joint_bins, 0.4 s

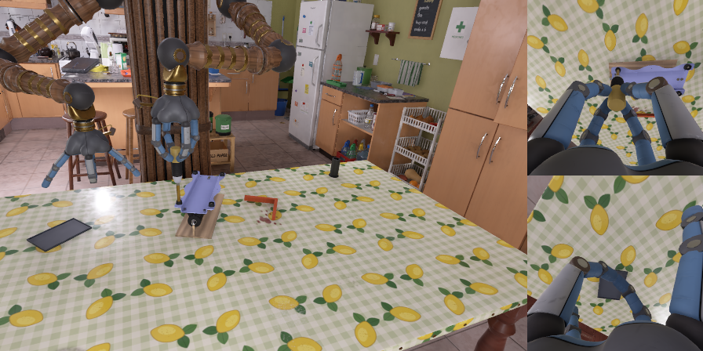R joints 86 58 -117 121 49 -86 41, 465 -349 888, 0 0 -100, 100 5 0, 0, tips 0 -7 162, 135 0 166, 0 7 162, -136 0 166. L joints 13 67 -85 88 66 -92 91, 652 -101 1029, 1 -2 -100, -95 -30 -1, 24, tips 0 27 177, 21 -1 178, 0 -16 177, -20 -1 178. Torso joints 499. Base. Camera 1577 -231 1394, -83 37 -42, 38 92 6

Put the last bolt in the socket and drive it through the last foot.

128 128 128 128 128 128 128 0 128 128 128 128 128 128 128 128 128 128 128 128 128 128 128 128 128 128 128 11 128 128 128 128 128 128 128 128 128 128 128 128 128 128 128 128
